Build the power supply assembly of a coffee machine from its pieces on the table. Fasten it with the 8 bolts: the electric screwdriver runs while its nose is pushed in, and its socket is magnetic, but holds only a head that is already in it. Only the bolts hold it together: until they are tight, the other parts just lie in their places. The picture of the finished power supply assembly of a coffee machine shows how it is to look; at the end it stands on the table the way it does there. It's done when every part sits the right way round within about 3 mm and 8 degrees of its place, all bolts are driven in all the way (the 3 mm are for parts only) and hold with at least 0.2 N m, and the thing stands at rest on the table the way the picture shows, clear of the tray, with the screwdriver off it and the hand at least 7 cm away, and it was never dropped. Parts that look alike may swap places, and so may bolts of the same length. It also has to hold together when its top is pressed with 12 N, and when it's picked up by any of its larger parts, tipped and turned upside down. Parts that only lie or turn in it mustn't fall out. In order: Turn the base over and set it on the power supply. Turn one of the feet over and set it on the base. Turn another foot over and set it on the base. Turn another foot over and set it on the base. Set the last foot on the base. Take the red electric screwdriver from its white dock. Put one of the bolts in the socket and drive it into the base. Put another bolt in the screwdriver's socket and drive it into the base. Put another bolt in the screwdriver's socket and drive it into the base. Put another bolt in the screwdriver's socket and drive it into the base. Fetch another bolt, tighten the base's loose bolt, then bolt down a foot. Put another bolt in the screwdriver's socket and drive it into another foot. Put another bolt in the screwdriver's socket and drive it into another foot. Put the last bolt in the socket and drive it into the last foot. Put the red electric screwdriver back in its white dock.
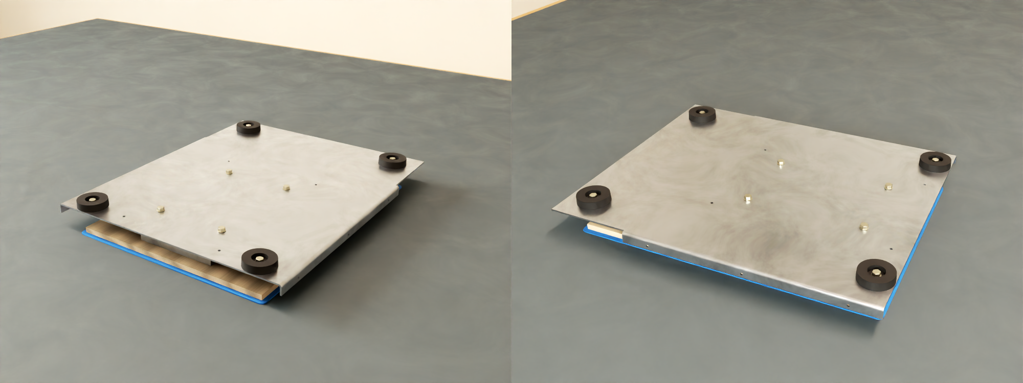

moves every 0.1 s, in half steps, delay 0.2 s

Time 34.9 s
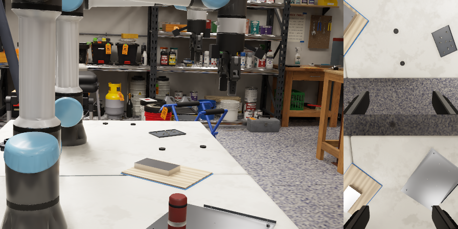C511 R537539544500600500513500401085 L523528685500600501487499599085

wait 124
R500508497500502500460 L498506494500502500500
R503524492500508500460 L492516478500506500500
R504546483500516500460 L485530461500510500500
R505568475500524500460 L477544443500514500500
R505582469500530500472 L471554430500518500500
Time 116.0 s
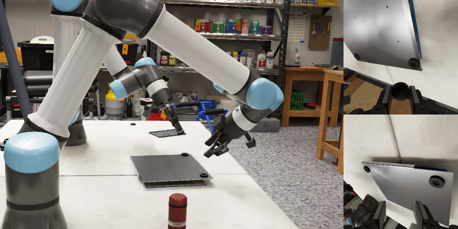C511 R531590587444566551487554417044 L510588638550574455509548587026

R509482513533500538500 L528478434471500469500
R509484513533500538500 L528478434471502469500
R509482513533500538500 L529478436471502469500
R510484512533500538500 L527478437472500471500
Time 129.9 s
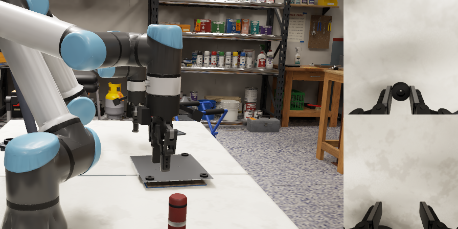C511 R494572486500600501535501406055 L465600689500600501495499600026

R510470401498490501500 L511498393498502501500
R512470400498490501500 L511500393
R512470403500490500500 L514500393497500500500
R513470405499490498500 L514500393
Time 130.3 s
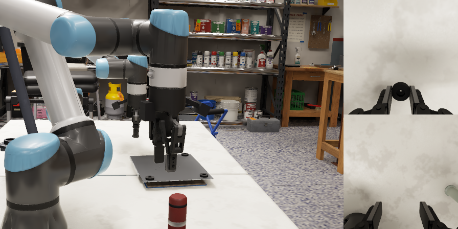C511 R497565465500600500543500410055 L467600665500600502496498600026

R510470401497490500500 L514500393
R510470404498490501500 L512500397
R512470403498490501500 L512500400
R512470403499490498500 L511506417
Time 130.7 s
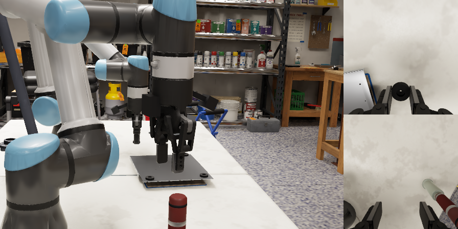C511 R499558444500600500550500413055 L470600643500600502495498600026

R511472406499490498500 L510516441
R511482414498490501500 L508526467
R507496423498492501500 L504534486
R505514451 L502524499
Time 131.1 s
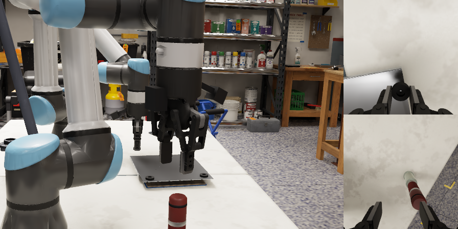C511 R502551423500600500556500417055 L472602627500600501496499600026

R501528480499498498500 L501510502
R502526499
hold
hold
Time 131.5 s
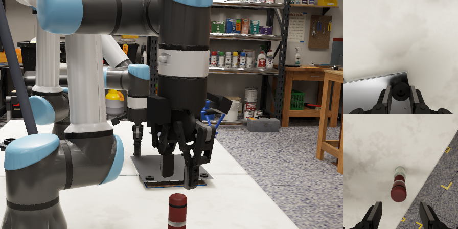C511 R502555414500600500559500419055 L472606626500600500496500600026

hold
R500500500
hold
hold
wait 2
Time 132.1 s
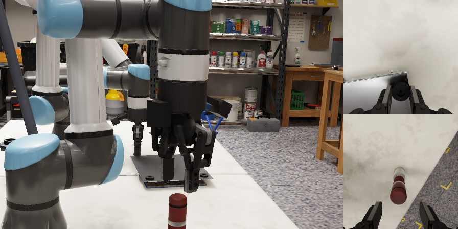C511 R502556414500600500559500419055 L472606626500600500495500600026

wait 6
R500512503
R501528504
R501542504
R500552506
R501556504
R501556502
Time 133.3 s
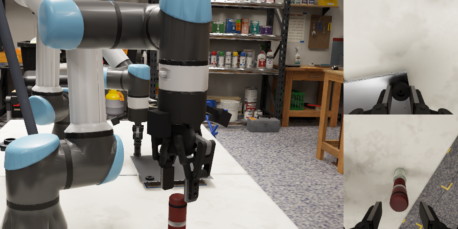C511 R503561415500600500559500419055 L472606626500600500495500600026

R498548501
R498538501
R500522500
hold
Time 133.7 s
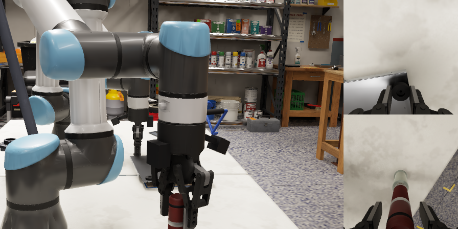C511 R503573415500600500559500419055 L472606626500600500496500600026

hold
R500498500500500500460
R500500500500500500460
R500500500500500500460
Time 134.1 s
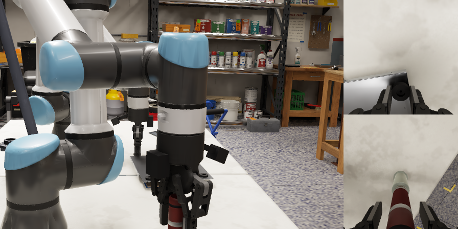C511 R503576415500600500559500419055 L472606626500600500495500600026

R500500500500500500490
R500500500500500500490
R500500500500500500490
hold
R500486500
R500468500
R500444500
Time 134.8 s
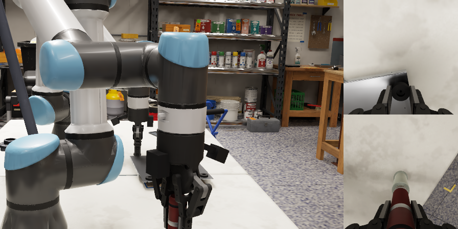C511 R503576415500600500559500419032 L472606626500600500495500600026

R500430500
R499416498
R500410500
R502408499
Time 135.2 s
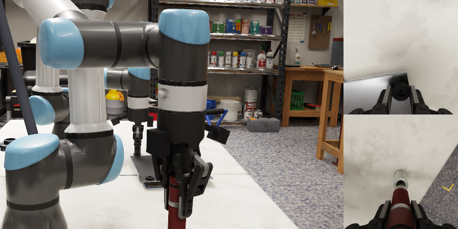C511 R502565416500600500559499419032 L472606626500600500495500600026

R502408499
R500426500
R500446500
R500470500
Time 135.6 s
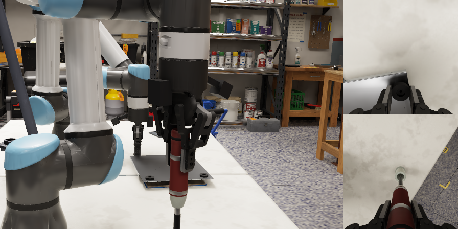C511 R502546416500600500559499419032 L472606626500600500495500600026

R500488500
hold
hold
hold
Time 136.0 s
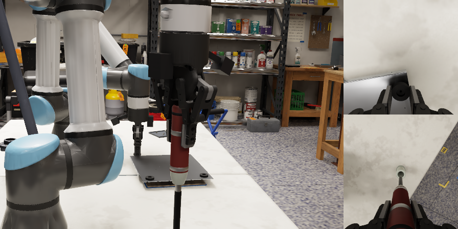C511 R502538416500600500559500419032 L472606626500600500495500600026

hold
L503504500
L503506500
L503506500
L500506500
hold
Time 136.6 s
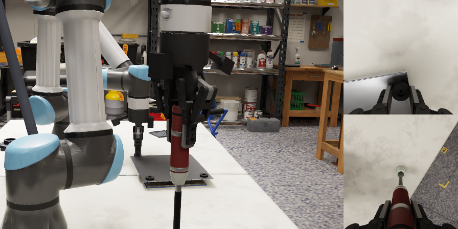C511 R502538416500600500559500419032 L472607626500600500495500600026

L500502500
hold
L500500500500500500515
L500500500500500500512
hold
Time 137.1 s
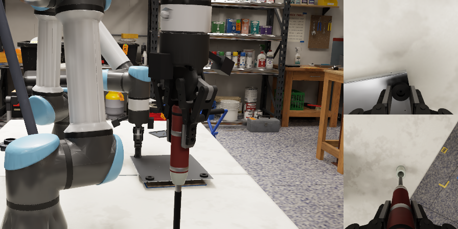C511 R502538416500600500559500419032 L472608626500600500496500600026

hold
hold
hold
L500498500
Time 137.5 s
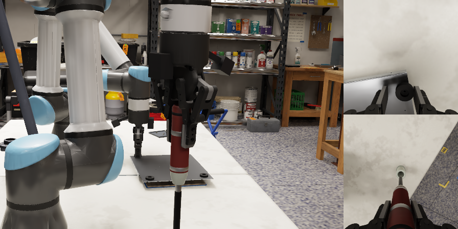C511 R502538416500600500559500419032 L472608626500600500496500600038

L500490500
L500478503500500500474
L501464507
L504456517
L515464548
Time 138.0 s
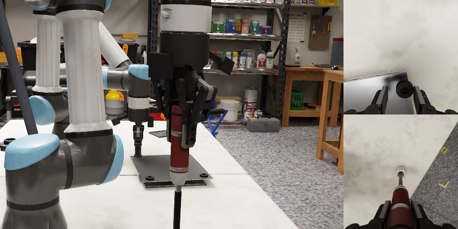C511 R502538416500600500559500419032 L472605626500600500495500600035

L522482581
L527492598
L528492603
L525494603
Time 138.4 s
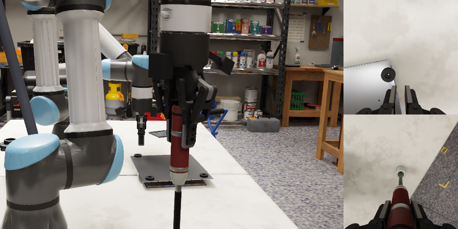C511 R502538416500600500559500419032 L475598637500600500496500600012

L526494601
L528494603
L526496604
L526496604
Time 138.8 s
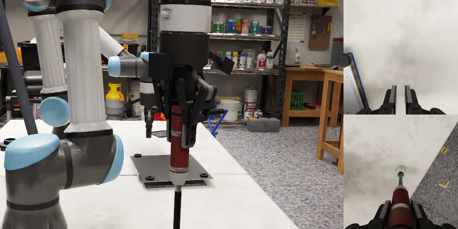C511 R502538416500600500559500419032 L481597659500600499496501600012

L526494604
L526494604
L526494604
L526494604
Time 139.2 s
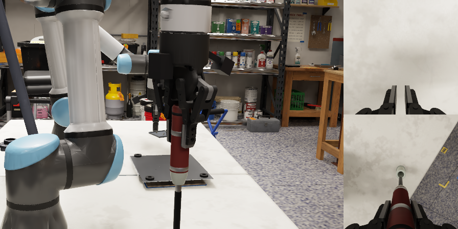C511 R502538416500600500559500419032 L486595681500600499496501600012

L526494607
L527494606
L526496604
L526494604502500499500
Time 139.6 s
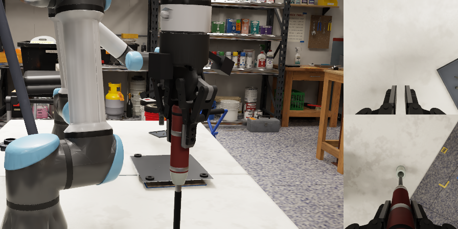C511 R502538416500600500559500419032 L492594704500600500496500600012

L527494606
L526494601
L522496590
L517496569
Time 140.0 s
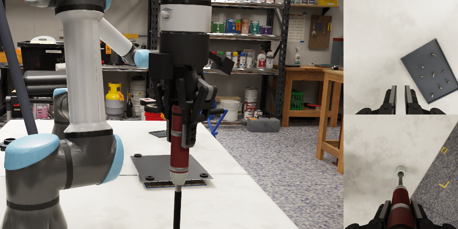C511 R502538416500600500559500419032 L498592726500600499496501600012

L513498549
L508498528
hold
hold
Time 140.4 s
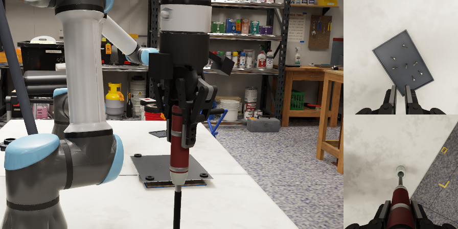C511 R502538416500600500559500419032 L502591742500600500496500600012

hold
hold
hold
hold
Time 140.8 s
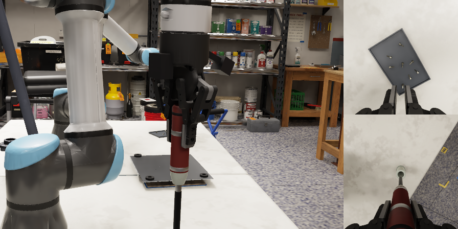C511 R502538416500600500559500419032 L502591743500600500496500600012

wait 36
L500500500500498500497
L500502500500490500500
L499506498500480500500
L499508496500466500500
L499510496502452499500
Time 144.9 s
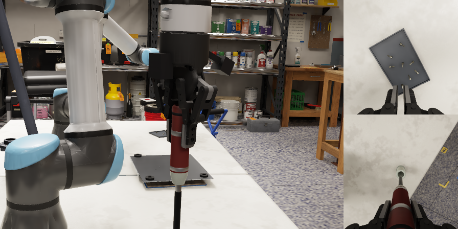C511 R502538416500600500559500419032 L502592743500600500490500600008

L497512497502444499500
L497514497502442499500
L499512496502442499500
L498512494502442499500
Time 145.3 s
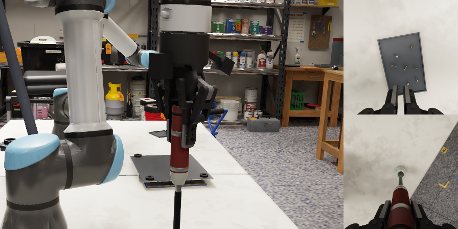C511 R502538416500600500559500419032 L501594742501600501455499589008

L496514495502440499500
L497514497502440499500
L498512494502440499500
L498512494503442500500
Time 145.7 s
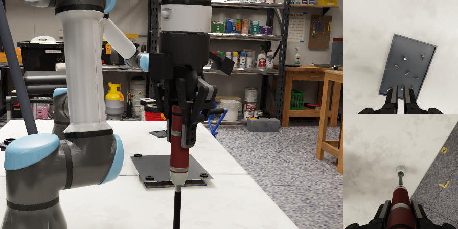C511 R502538416500600500559500419032 L501597741501600503421499561008

L498514494503442500500
L498514494502442499500
L497520497502452499500
L499530498502464499500
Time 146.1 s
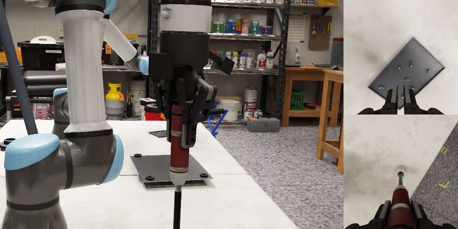C511 R502538416500600500559500419032 L500600740500600505402499521008

L499536498500478500500
L499538498
L500526500
hold
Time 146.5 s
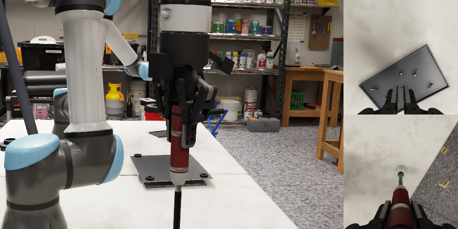C511 R502538416500600500559500419032 L500606739499600505400499497008

L500500500
hold
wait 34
L498504501500496500500
L498510501500492500500
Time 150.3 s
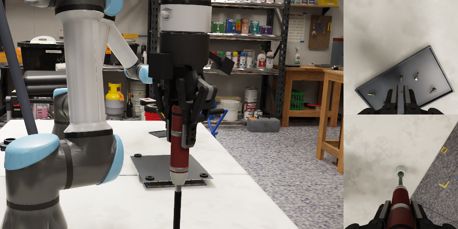C511 R502538416500600500559500419032 L500609739499600505400499497008

L498516501500492500500
L498518501500494500500
L500514500
L500508500
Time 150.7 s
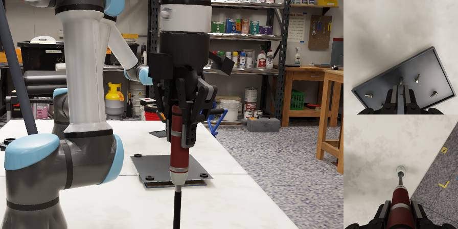C511 R502538416500600500559500419032 L500611740499600505400499492008

L500504500
L500504500
L500504500
hold
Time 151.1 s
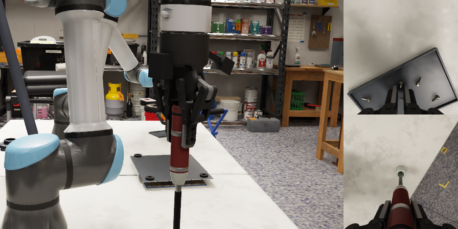C511 R502538416500600500559500419032 L500613740499600505400499492008

L500502500
hold
L500502500
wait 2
L500502500
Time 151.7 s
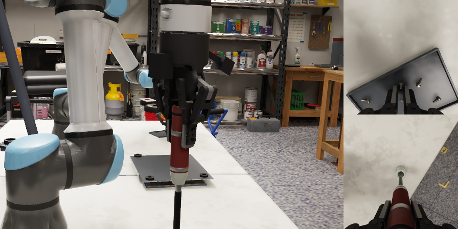C511 R502538416500600500559500419032 L500614740499600505400499492008

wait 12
L500502500500502500495
hold
L500502500500502500494
hold
hold
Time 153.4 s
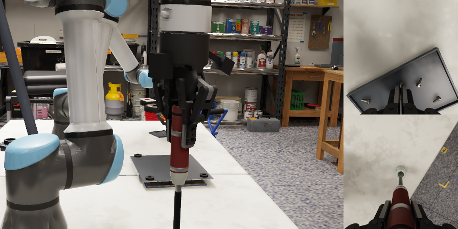C511 R502538416500600500559500419032 L500614740499600505400500493002

hold
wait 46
R499498517502498499500 L500492500
R497498539503498497500 L499478498
R495498562505496496500 L500458497500502500500
